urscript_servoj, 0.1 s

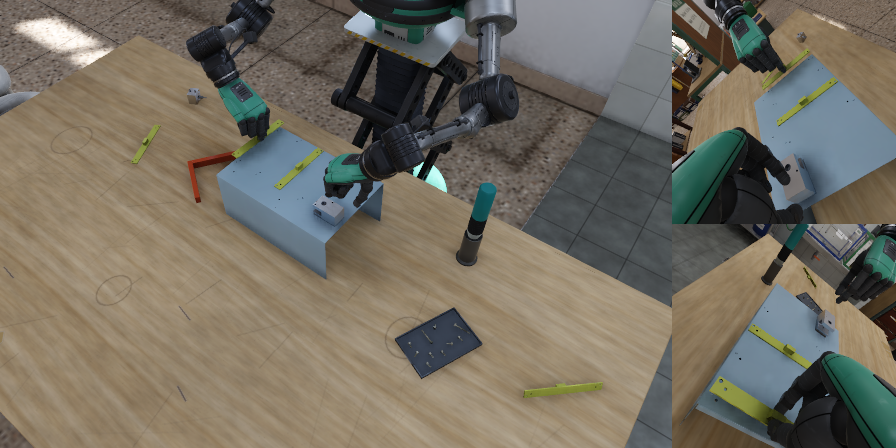R joints 50 20 -31 89 68 -92 -45, 513 -56 172, 0 0 -100, 10 100 0, 0, tips 16 37 124, 16 56 126, 7 43 67, -10 41 60, -21 40 55. L joints 61 32 -25 67 79 -100 -71, 572 241 210, 4 -1 -100, -3 100 -1, 11, tips 15 -28 124, 15 -65 125, 6 -43 74, -10 -40 66, -21 -39 59. Torso joints 265. Base. Camera 1150 644 1013, -50 -37 -78, -60 80 -1
servoj([0.8694, 0.3527, -0.5429, 1.5453, 1.1897, -1.6025, -0.7802]) # right
rq_move(255) # right
set_thumb([0.016, 0.037, 0.124]) # right
set_index([0.016, 0.056, 0.126]) # right
set_middle([0.007, 0.043, 0.067]) # right
set_ring([-0.010, 0.041, 0.060]) # right
set_little([-0.021, 0.040, 0.055]) # right
servoj([1.0625, 0.5579, -0.4279, 1.1657, 1.3773, -1.7502, -1.2378]) # left
rq_move(226) # left
set_thumb([0.015, -0.028, 0.124]) # left
set_index([0.015, -0.065, 0.125]) # left
set_middle([0.006, -0.043, 0.074]) # left
set_ring([-0.010, -0.040, 0.066]) # left
set_little([-0.021, -0.039, 0.059]) # left
set_torso([0.265])
set_base([0.000, 0.000, 0.0000])

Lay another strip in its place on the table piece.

servoj([0.8567, 0.3522, -0.5462, 1.5428, 1.1868, -1.5863, -0.7965]) # right
rq_move(254) # right
set_thumb([0.016, 0.042, 0.123]) # right
set_index([0.017, 0.051, 0.124]) # right
set_middle([0.007, 0.043, 0.068]) # right
rq_move(225) # left
set_base([0.000, 0.000, 0.0001])
